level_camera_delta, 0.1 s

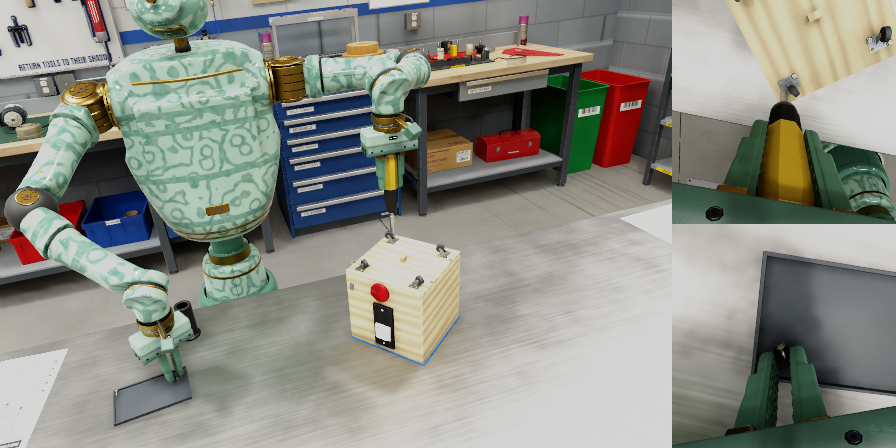R -409 713 759, 0 100 0, -71 0 -70, 12. L 81 413 972, -1 100 1, -96 0 -26, 28. Base. Camera 730, -4 46 89, 100 9 0

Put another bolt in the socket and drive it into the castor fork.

R500500500500500500496 L500504500500500500472 B500500500
